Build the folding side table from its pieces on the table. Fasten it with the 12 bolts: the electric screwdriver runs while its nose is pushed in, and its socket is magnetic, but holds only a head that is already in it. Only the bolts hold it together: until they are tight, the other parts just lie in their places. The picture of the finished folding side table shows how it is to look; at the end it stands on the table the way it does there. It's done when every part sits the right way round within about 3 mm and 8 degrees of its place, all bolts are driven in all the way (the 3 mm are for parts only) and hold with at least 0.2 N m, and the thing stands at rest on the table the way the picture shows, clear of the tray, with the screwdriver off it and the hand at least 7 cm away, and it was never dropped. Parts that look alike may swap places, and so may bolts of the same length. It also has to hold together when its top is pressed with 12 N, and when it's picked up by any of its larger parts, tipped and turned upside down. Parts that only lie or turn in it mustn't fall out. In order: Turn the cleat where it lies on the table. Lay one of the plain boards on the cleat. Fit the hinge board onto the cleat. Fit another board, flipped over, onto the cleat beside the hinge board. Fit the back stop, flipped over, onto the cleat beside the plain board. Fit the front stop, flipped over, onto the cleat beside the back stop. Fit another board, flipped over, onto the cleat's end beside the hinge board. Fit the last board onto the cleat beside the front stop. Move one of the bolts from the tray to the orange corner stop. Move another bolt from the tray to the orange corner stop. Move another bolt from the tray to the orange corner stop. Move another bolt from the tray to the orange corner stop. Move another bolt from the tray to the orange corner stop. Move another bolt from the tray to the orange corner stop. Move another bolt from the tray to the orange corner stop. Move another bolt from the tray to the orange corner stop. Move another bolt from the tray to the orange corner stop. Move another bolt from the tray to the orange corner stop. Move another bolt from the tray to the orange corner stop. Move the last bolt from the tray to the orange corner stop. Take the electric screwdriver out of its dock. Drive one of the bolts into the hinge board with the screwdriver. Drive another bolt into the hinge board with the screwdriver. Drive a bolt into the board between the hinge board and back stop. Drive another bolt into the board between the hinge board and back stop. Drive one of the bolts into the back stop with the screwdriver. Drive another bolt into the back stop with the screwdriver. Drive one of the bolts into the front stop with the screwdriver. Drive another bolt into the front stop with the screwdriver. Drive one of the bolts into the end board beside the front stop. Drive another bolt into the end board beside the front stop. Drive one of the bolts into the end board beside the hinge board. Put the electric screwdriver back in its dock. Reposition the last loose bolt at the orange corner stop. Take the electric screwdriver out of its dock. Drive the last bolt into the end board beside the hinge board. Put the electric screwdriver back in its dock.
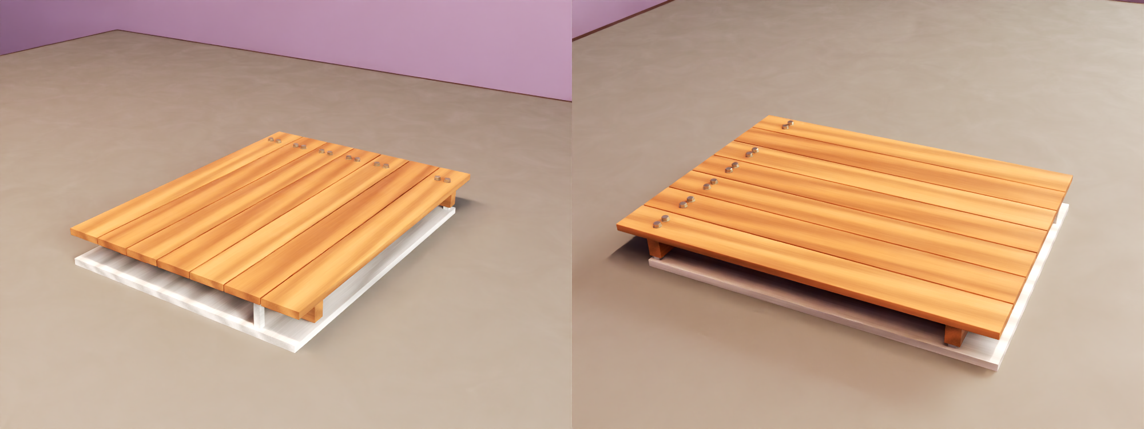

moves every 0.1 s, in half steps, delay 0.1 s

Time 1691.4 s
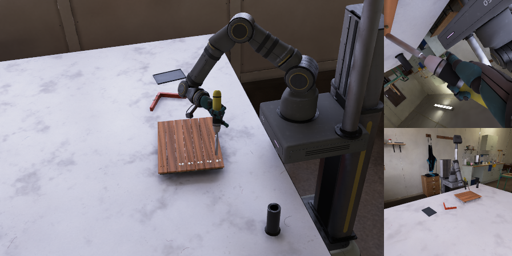C538 R507719543498492400599510497000t557580565i517526562m504523552e531657588

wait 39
R498498502502500500500
R497496508506498500500
R495494520512496501500
R490488537522492504500
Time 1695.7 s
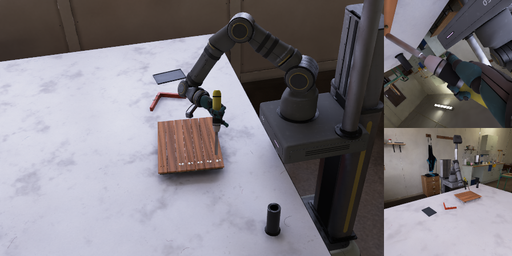C538 R506719544499493400599510498000t557580565i517526562m504523552e532656588

R488486553532488506500
R484486565541484507500
R483488569545482509500
R483492571545480511500
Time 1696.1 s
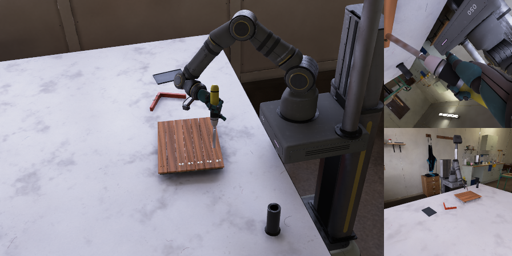C538 R505718552505509401599512506000t557580565i517526562m504523552e534653587

R483496571545480511500
R483502573545480511500
R481508573545480513500
R481512575545480513500
